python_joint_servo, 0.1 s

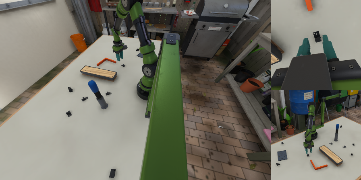R joints 29 25 -14 110 -6 54 -42, 299 -259 74, 0 -1 -100, -33 -94 1, 34. Camera -3 427 540, 14 -60 -78, -97 -23 0
arm.servo_j([0.511, 0.432, -0.242, 1.916, -0.111, 0.941, -0.739])
arm.gripper.move(0.034)

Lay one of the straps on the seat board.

arm.servo_j([0.537, 0.443, -0.224, 1.949, -0.093, 0.896, -0.793])
